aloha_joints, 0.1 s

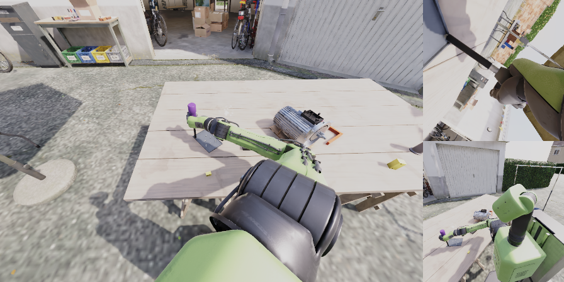R joints -10 54 108 -16 -37, 559 -427 126, 81 -58 -11, 57 82 -11, 0, tips 18 61 119, 15 66 125, 6 41 74, -9 36 68. Torso joints 607. Base. Head -48 50. Camera 102 -58 598, 43 -48 -77, -74 -67 0
[-0.176, 0.951, 1.878, -0.277, -0.651, 0.00, 0.018, 0.061, 0.119, 0.015, 0.066, 0.125, 0.006, 0.041, 0.074, -0.009, 0.036, 0.068, 0.607, 0.000, 0.000, 0.000, -0.838, 0.871]

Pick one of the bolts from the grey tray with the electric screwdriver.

[-0.181, 0.973, 1.894, -0.292, -0.624, 0.00, 0.020, 0.079, 0.107, 0.021, 0.033, 0.110, 0.006, 0.042, 0.072, -0.010, 0.038, 0.063, 0.607, 0.000, 0.000, 0.000, -0.836, 0.872]
